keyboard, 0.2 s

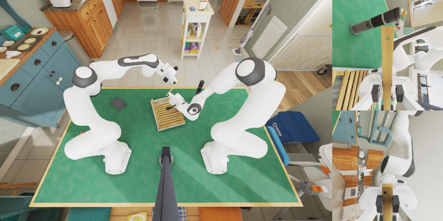R 24 688 543, -74 -42 52, 21 -89 -41, 15. L 70 653 642, 74 42 -52, 22 -89 -40, 27. Head 0 60. Camera 1656, 0 87 50, 100 0 0

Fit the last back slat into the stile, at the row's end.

R> x14 L> d4 f2 s2
